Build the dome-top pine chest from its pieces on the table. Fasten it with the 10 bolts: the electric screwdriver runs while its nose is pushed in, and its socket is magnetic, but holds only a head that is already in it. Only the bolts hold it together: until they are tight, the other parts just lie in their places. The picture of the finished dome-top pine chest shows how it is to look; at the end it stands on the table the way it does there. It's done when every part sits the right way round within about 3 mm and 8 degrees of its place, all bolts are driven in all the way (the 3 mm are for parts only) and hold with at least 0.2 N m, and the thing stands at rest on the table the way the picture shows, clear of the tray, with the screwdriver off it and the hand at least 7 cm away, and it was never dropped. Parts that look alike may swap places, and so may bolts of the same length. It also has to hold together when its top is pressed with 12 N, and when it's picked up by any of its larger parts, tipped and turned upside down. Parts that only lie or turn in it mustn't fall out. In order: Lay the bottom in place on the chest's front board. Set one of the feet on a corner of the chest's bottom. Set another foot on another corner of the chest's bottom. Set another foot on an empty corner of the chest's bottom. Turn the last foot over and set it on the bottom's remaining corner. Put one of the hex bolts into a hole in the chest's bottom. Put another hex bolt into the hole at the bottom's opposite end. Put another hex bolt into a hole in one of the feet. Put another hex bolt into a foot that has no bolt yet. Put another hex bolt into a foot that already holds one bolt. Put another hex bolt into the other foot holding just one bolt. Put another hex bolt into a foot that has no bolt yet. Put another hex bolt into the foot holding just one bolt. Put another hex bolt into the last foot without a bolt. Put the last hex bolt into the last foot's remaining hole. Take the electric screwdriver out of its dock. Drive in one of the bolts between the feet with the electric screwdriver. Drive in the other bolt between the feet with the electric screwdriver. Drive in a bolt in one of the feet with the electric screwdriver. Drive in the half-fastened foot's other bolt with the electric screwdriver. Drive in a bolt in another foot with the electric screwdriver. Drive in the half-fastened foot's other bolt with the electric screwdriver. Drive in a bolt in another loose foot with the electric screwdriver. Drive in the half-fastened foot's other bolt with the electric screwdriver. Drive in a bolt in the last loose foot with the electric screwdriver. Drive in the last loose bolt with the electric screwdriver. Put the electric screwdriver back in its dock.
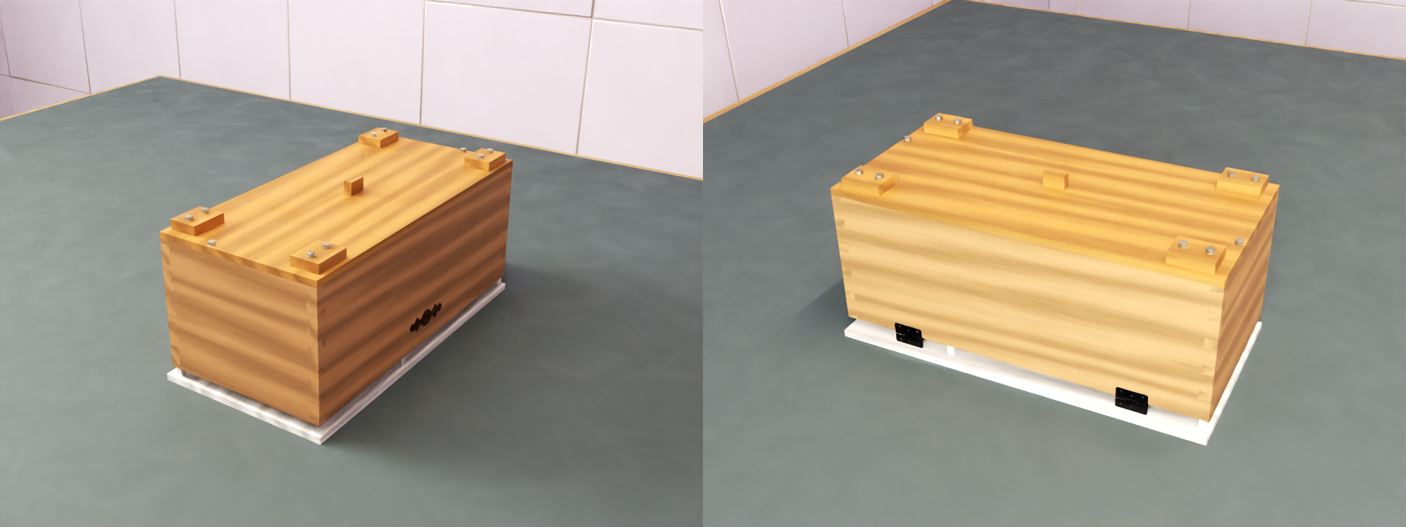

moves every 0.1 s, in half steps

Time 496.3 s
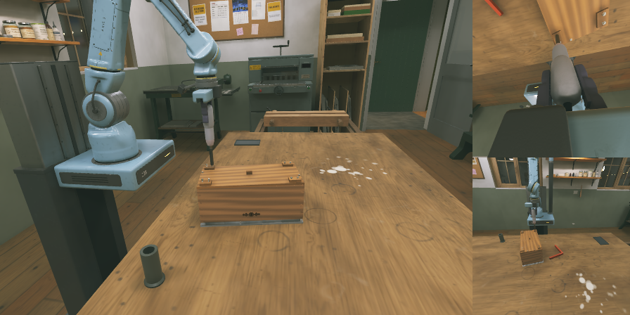C520 R477545458500600500480500402034e421436467

hold
R500506500
hold
hold
hold
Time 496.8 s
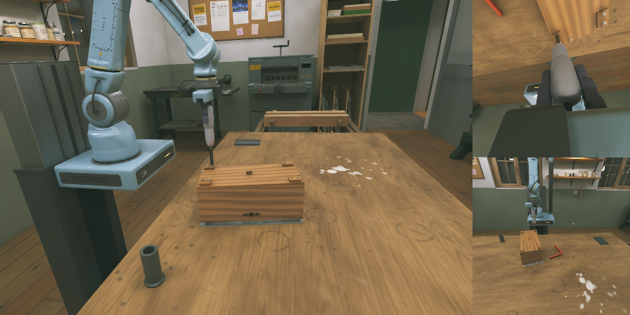C520 R477545458500600499480499402034e421436467

R500506500
hold
hold
R500506500
hold
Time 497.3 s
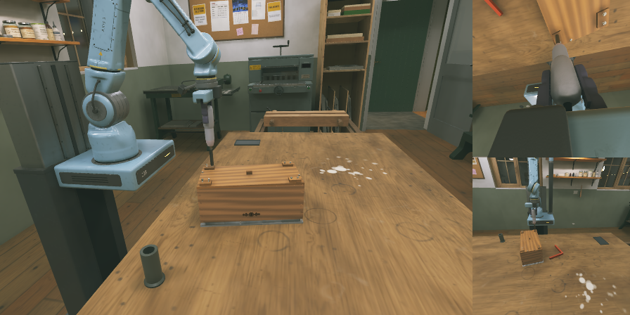C520 R477546458500600499480499402034e421436467

hold
hold
R500506500
hold
hold
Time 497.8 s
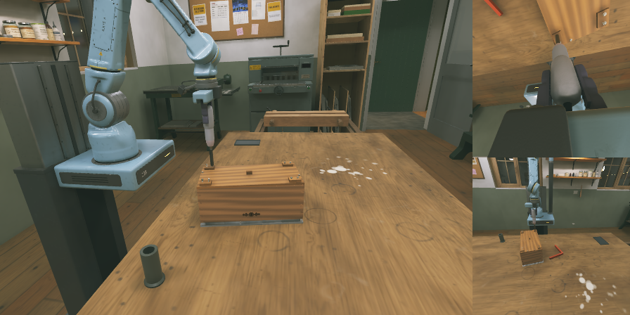C520 R477546458500600500480500402034e421436467

R499506502
hold
R500506500
hold
hold
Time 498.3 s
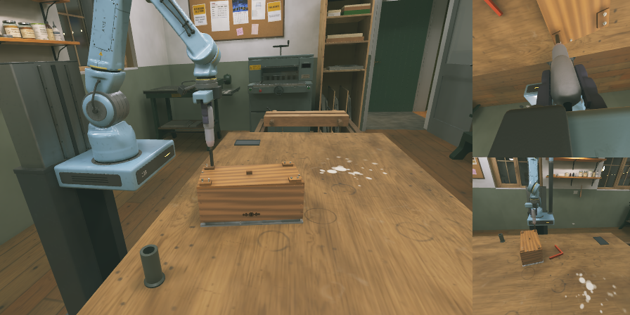C520 R477546458500600499480499402034e421436467

hold
R500506500
hold
hold
hold
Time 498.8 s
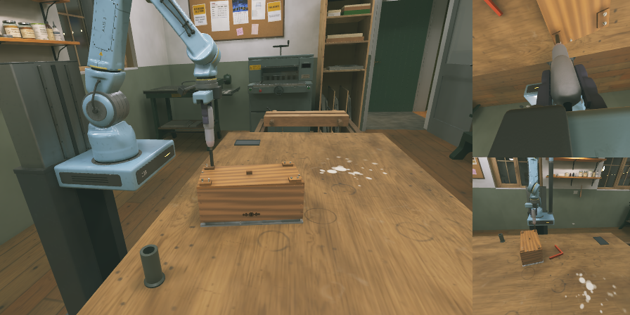C520 R477546458500600499480499402034e422436467

R500506500
hold
hold
hold
R497506501
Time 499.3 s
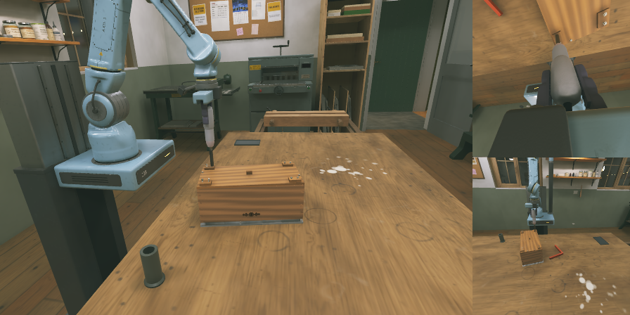C520 R477546458500600499480499402034e422436467

hold
R500506500
hold
hold
hold
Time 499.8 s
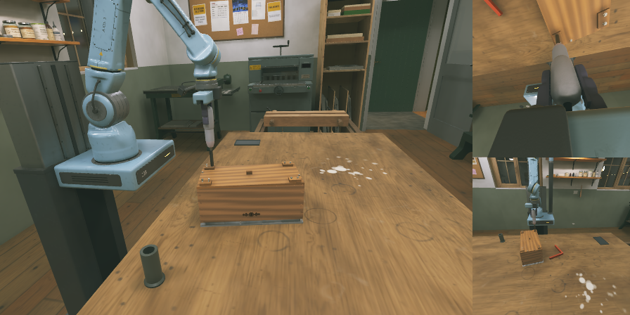C520 R477546458500600499481499402034e422436467

hold
hold
hold
hold
hold
hold
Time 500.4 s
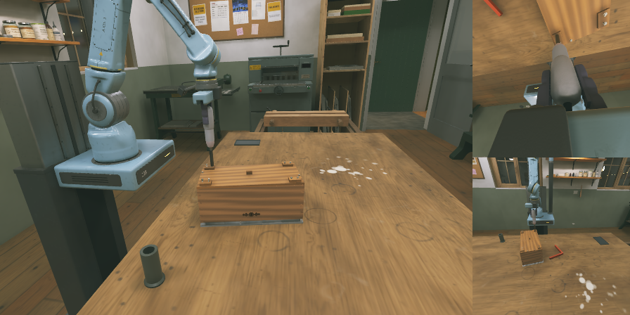C520 R477546458500600499481499402034e422436467

hold
hold
hold
hold
hold
hold
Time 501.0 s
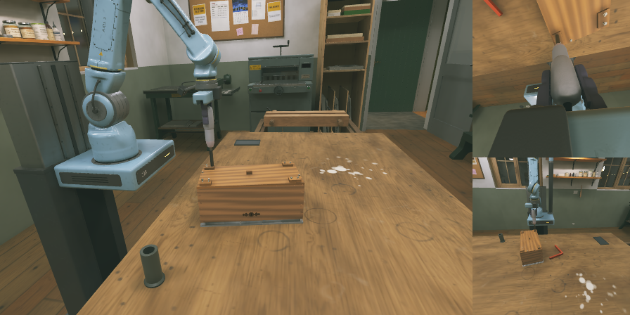C520 R477546458500600499480499402034e422436467

hold
hold
hold
hold
hold
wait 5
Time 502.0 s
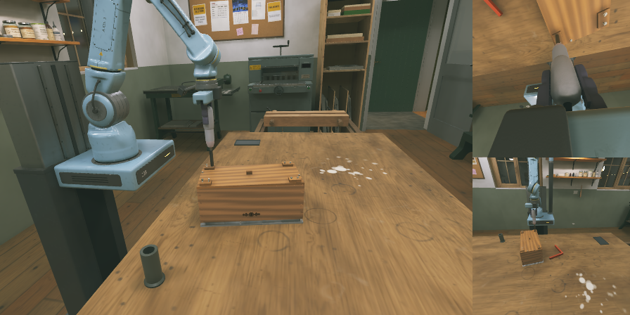C520 R477546458500600499480499402034e422436467

hold
hold
hold
hold
hold
hold
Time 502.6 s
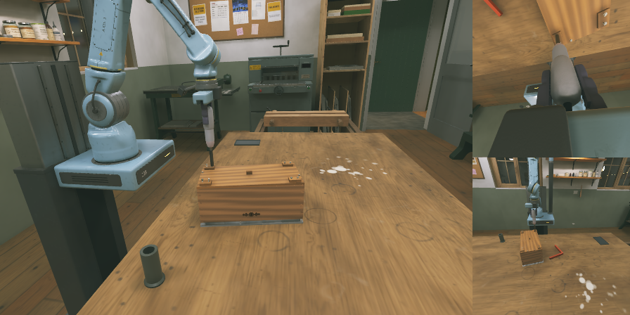C520 R477546458500600499480499402034e422436467

hold
hold
hold
hold
hold
hold
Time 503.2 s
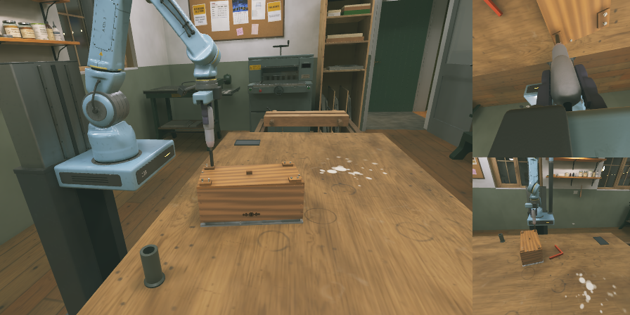C520 R477546458500600499480499402034e422436467

hold
hold
R500498500
R498486499
R494472500
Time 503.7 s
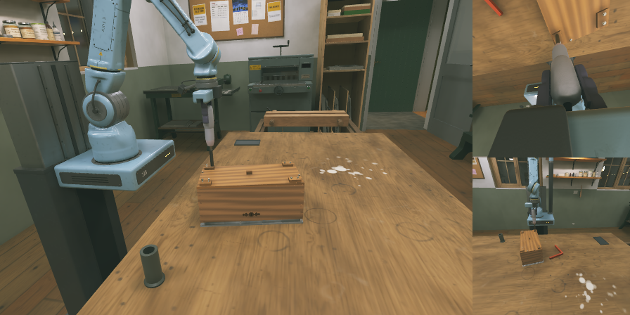C520 R477546458500600500481499402034e421436467

R489458500
R487458500
R489476500
R494490500
R496496501
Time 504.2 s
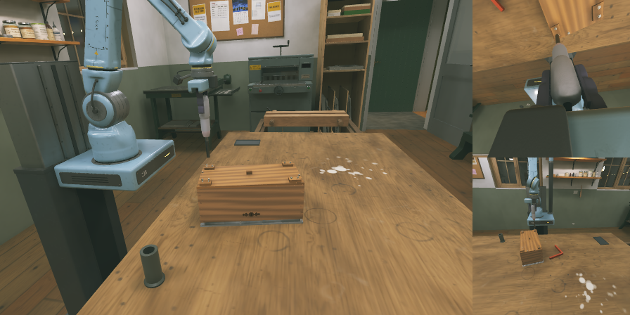C520 R475538458500600500481500402034e413434468

hold
hold
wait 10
R500500500
R494508500
R487518500
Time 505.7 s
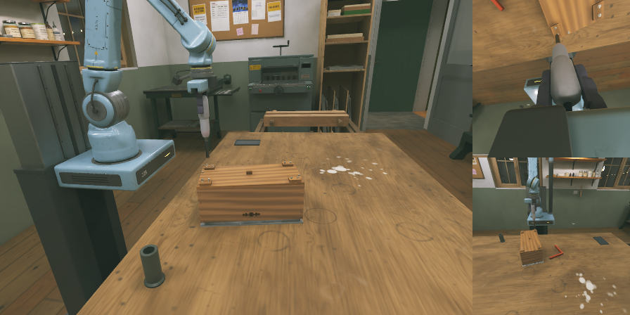C520 R474539458500600500480500402034e413434468

R492522499
R496522499
R500520500
R500514500
R500510500
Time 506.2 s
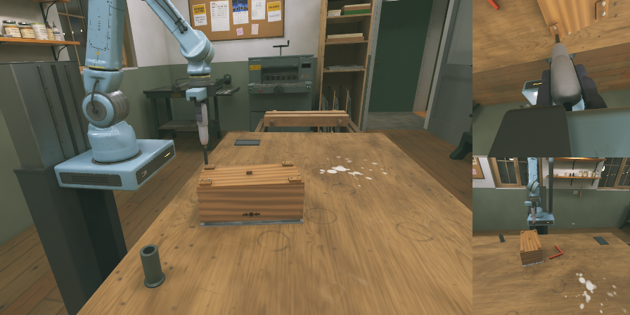C520 R473544458500600500480500402034e416435467

R500512500
R500508500
hold
hold
hold
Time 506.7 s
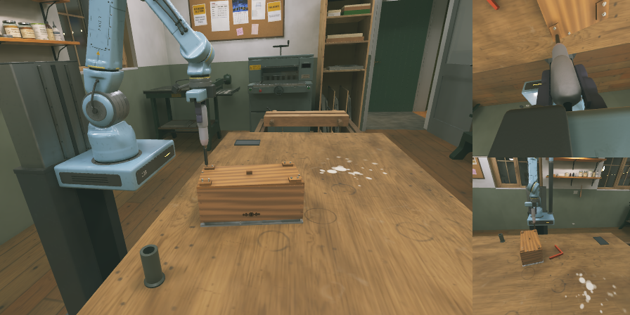C520 R473545458500600500480500402034e417435467

hold
hold
hold
hold
hold
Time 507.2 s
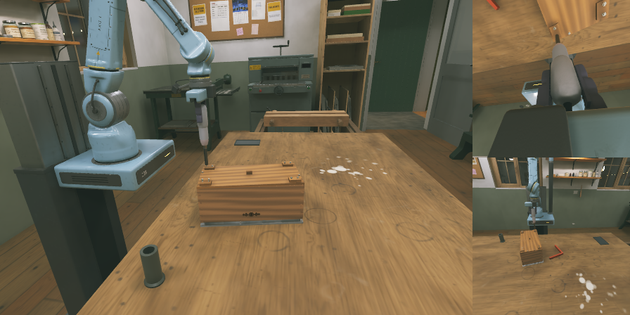C520 R473545458500600500480500402034e417435467

hold
hold
R500506500
hold
hold
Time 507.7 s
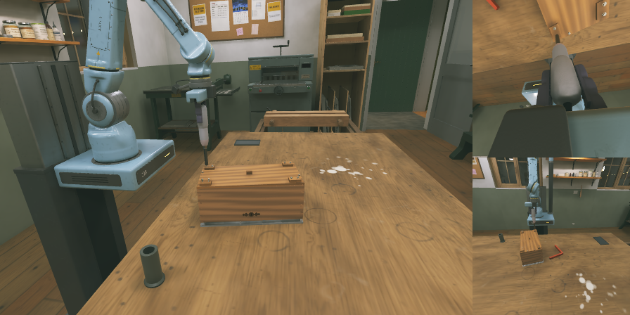C520 R473545458500600500480500402034e417435467

hold
R498506499
hold
hold
R500506500
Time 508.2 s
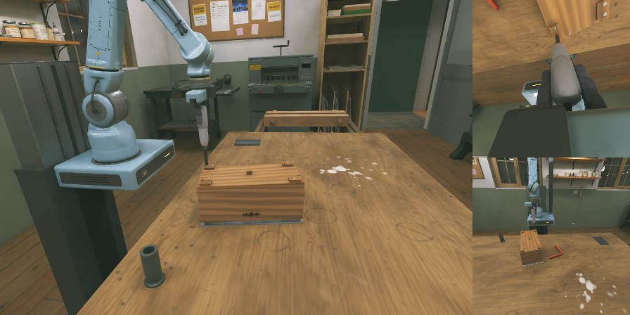C520 R473545458500600500480500402034e417435467

hold
hold
hold
R500506500
hold
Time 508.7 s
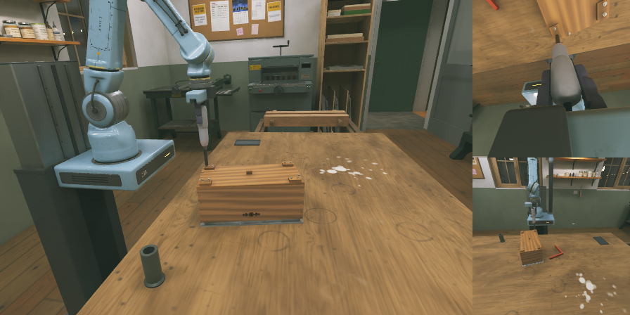C520 R473546458500600500480500402034e418435467

hold
hold
hold
R500506500
hold
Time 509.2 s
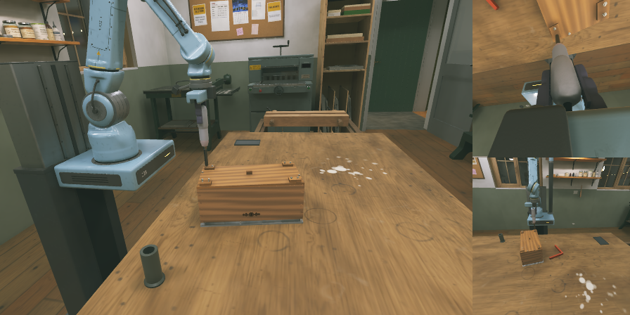C520 R473546458500600500481500402034e418435467

hold
hold
R500506500
hold
hold
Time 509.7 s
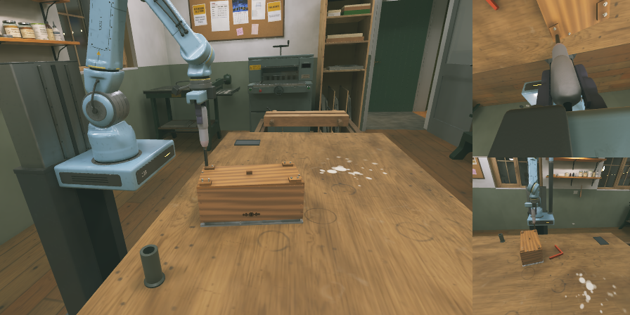C520 R473546458500600500480500402034e418435467

R500506500
hold
R498506499
hold
hold
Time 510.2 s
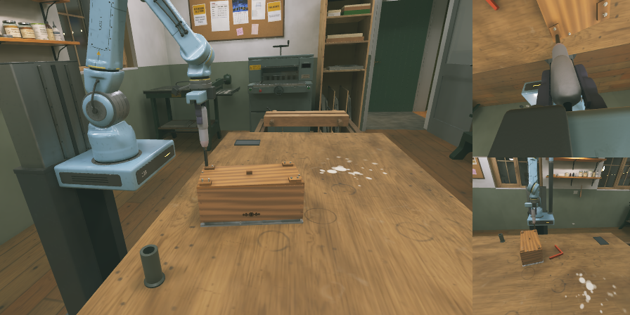C520 R473546458500600500480500402034e418435467

R500506500
hold
hold
R500506500
hold
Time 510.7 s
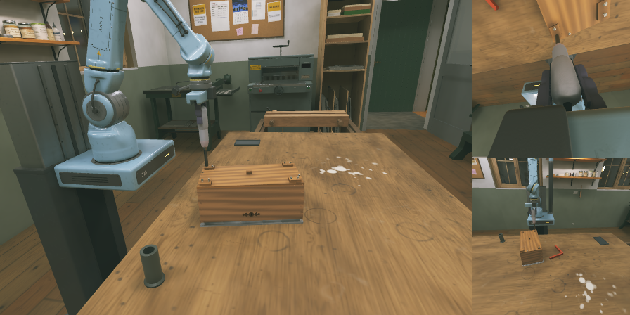C520 R473546458500600500480500402034e418435467

hold
hold
R498506499
hold
R500506500
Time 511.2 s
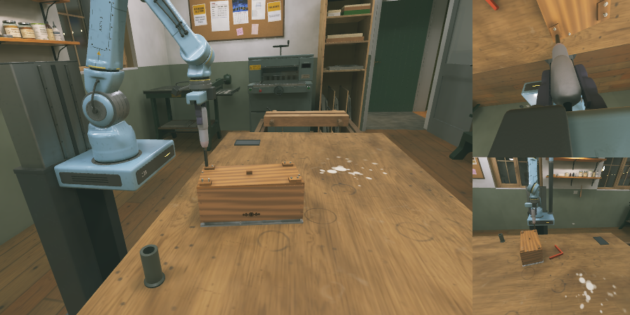C520 R473546458500600500480500402034e418435467

R500506500
hold
hold
hold
hold
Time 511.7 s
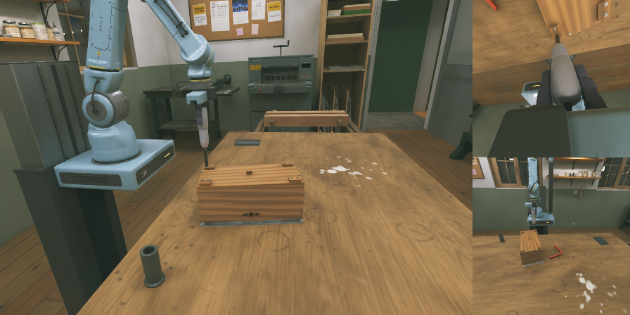C520 R473546458500600500481500402034e418435467

hold
R500506500
hold
hold
hold
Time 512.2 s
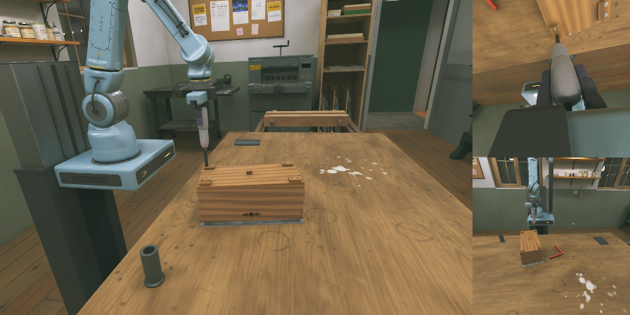C520 R473547458500600500480500402034e418435467

hold
Re503502491
hold
R498506499
hold
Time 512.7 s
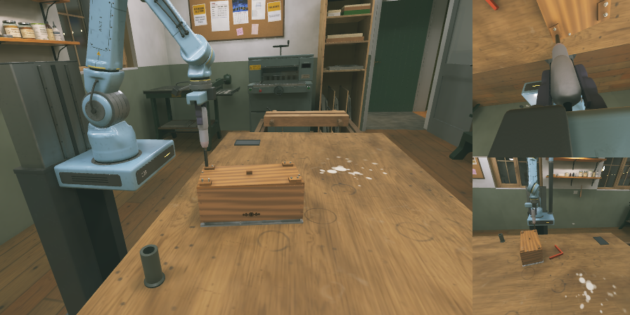C520 R473547458500600500480500402034e418435466

hold
hold
R500504500
R498490499
R496474492
